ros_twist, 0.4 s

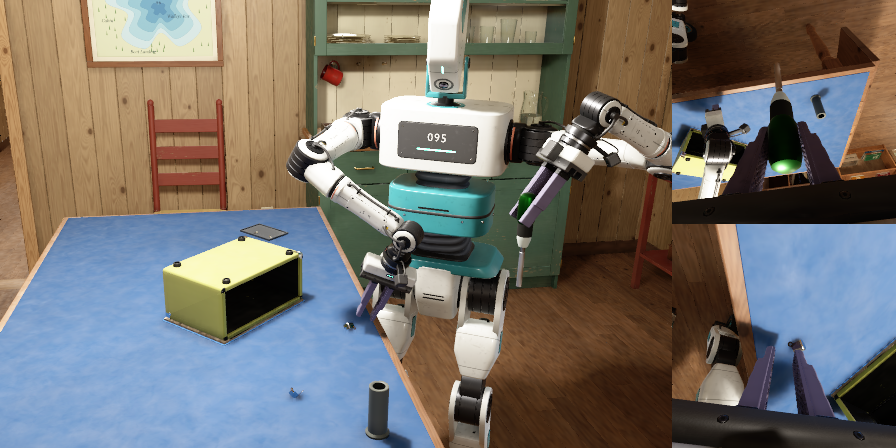R 339 -110 54, -15 -42 -90, 35 -87 35, 25. L 446 253 390, 29 -47 -83, 86 51 1, 38. Base. Camera 1829 372 829, -88 -34 -33, -36 93 1

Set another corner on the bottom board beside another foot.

right_twist: {linear: {x: 0.003, y: -0.054, z: -0.008}, angular: {x: 0.09, y: 0.61, z: 0.98}}
right_gripper: {position: 0.025}
left_twist: {linear: {x: 0.000, y: 0.000, z: 0.000}, angular: {x: 0.00, y: 0.00, z: 0.00}}
left_gripper: {position: 0.000}
cmd_vel: {linear: {x: 0.000, y: 0.000}, angular: {z: 0.000}}
